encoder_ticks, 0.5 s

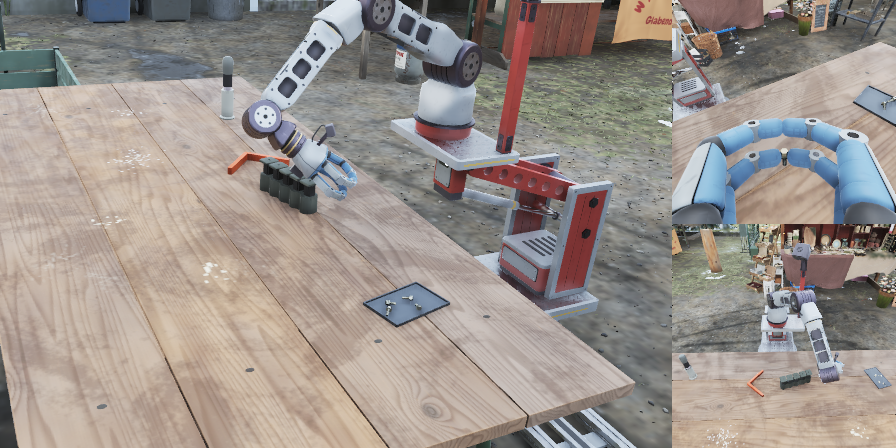R joints -20 60 71 39 92 -55, 769 338 880, -71 41 -57, 50 87 0, 0, tips 18 -7 130, 18 5 130, -18 11 130, -18 -11 130. Torso joints 380. Base. Camera 1541 1689 1544, -43 -79 -44, -89 45 7
1823,2728,2859,2489,3091,1421,0,18,-7,130,18,5,130,-18,11,130,-18,-11,130,380,0,0,2048

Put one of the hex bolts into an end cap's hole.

1964,2734,2951,2599,3149,1372,0,18,-6,129,18,1,127,-18,5,127,-18,-5,127,380,0,0,2048
